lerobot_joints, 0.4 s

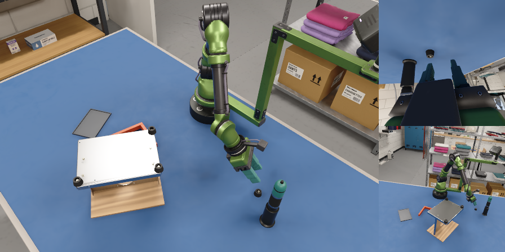R joints -37 23 12 125 45 41 49, 163 354 68, -29 49 -82, -86 -51 -1, 42. Camera 737 625 913, -49 -49 -72, -72 70 1
{"j1.pos": -36.8, "j2.pos": 22.7, "j3.pos": 11.9, "j4.pos": 125.0, "j5.pos": 45.3, "j6.pos": 40.8, "j7.pos": 48.5, "grip.pos": 45}

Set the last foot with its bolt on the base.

{"j1.pos": -52.6, "j2.pos": 21.4, "j3.pos": 2.7, "j4.pos": 119.7, "j5.pos": 18.3, "j6.pos": 42.6, "j7.pos": 73.2, "grip.pos": 45}
